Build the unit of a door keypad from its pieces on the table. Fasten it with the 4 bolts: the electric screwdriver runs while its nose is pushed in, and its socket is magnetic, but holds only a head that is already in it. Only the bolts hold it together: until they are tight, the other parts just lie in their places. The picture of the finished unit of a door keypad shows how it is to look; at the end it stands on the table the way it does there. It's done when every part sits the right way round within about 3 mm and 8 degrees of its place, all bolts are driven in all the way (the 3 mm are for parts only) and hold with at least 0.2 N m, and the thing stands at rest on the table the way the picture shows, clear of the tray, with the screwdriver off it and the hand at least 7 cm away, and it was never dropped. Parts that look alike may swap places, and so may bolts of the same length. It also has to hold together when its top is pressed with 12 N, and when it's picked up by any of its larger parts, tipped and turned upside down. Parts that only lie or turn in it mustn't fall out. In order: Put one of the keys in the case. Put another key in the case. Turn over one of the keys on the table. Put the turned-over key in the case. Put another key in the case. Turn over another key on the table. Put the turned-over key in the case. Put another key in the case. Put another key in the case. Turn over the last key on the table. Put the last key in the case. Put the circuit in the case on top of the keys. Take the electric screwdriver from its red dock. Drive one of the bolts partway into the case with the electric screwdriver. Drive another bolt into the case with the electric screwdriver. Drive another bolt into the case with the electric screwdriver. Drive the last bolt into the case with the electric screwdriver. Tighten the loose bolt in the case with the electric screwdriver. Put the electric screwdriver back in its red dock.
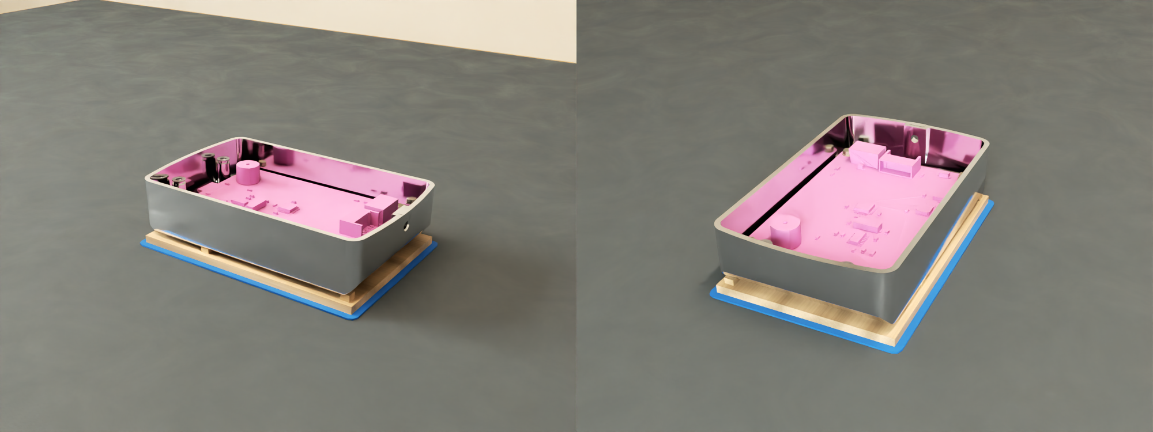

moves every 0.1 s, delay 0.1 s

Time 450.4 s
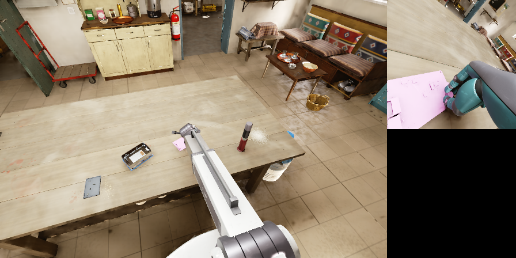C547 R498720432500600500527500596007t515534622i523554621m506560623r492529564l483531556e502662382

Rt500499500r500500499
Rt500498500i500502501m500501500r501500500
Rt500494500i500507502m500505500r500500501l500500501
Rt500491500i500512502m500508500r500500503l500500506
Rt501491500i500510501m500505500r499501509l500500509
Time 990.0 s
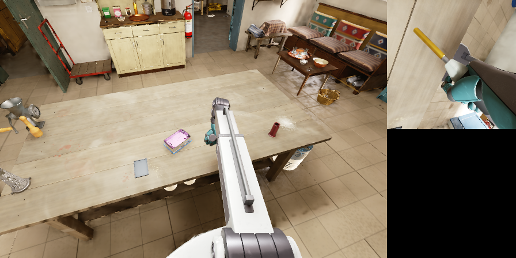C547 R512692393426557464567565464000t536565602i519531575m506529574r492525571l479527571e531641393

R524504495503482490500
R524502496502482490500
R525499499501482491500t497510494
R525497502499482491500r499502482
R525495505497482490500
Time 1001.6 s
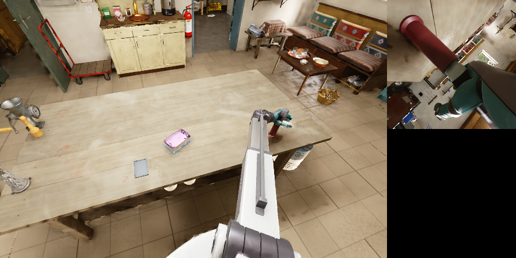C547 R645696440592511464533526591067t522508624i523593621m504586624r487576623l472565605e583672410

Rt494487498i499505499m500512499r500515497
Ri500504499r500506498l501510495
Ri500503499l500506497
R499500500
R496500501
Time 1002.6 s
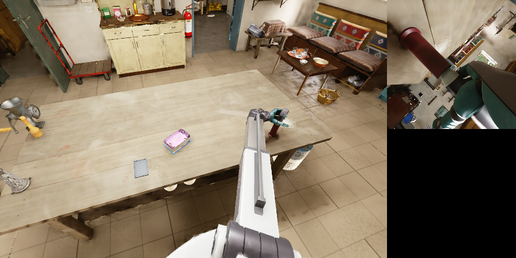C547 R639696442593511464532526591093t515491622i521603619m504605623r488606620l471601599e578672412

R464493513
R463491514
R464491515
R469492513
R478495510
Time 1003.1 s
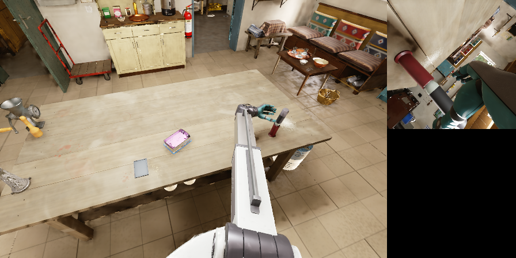C547 R621692449593512464532526591093t515491622i521603619m504605623r488606620l471601599e563669418

R488497506
R495499503
hold
hold
R500500500
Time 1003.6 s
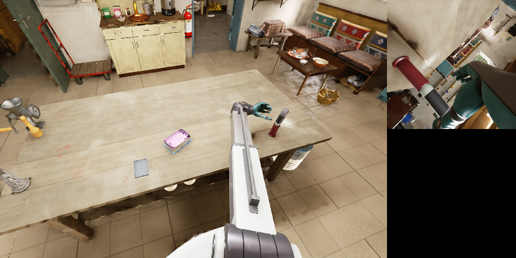C547 R616691451592512464532526591093t515491622i521603619m504605623r488606620l471601599e558668420

hold
hold
hold
hold
hold
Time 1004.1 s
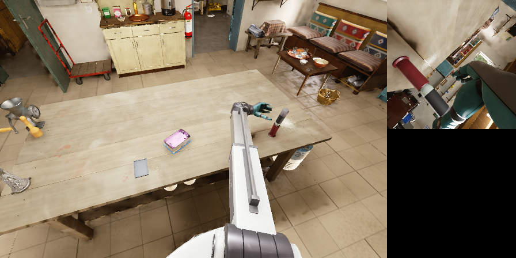C547 R616691451592512464532526591093t515491622i521603619m504605623r488606620l471601599e558668420

done
